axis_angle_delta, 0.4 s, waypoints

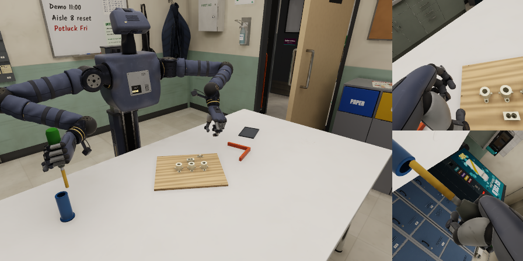R 390 -542 233, -4 -100 -6, 99 -3 -15, 0, tips 36 63 103, 19 35 72, 5 33 72, -9 28 68, -21 28 68. L 498 127 152, -7 -25 -97, -97 26 0, 24, tips 16 -20 107, 16 -75 108, 6 -44 75, -10 -40 66, -22 -39 59. Camera 1186 -616 624, -66 63 -41, 69 73 0

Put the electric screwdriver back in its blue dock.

right position: 0.7 -2.5 -1.3; rotation: 0.94 -0.06 0.35 0.7; thumb: -0.2 0.3 -0.1; index: 0.1 0.9 -1.6; middle: 0.0 1.0 -1.6; ring: -0.1 1.3 -1.4; little: -0.1 1.1 -2.1
left position: 0.0 0.0 0.0; gripper: 2.5; thumb: 0.0 0.0 0.0; index: 0.0 0.0 0.0; middle: 0.0 0.0 0.0; ring: 0.0 0.1 -0.1; little: 0.0 0.0 0.0
